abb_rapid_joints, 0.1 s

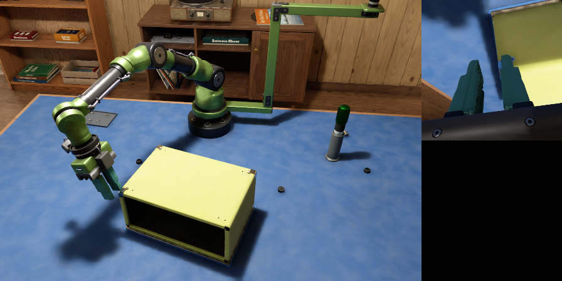R joints 33 52 16 49 -24 99 -128, 529 -180 155, 8 31 -95, -96 26 1, 24. Camera 1140 166 814, -78 -11 -61, -13 99 -1
MoveAbsJ [32.8,51.6,16.0,49.5,-24.0,99.3,-128.4], vmax, fine, tool0;
g_MoveTo 24.0;

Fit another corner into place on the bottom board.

MoveAbsJ [33.0,50.7,16.2,51.1,-23.5,98.3,-127.9], vmax, fine, tool0;
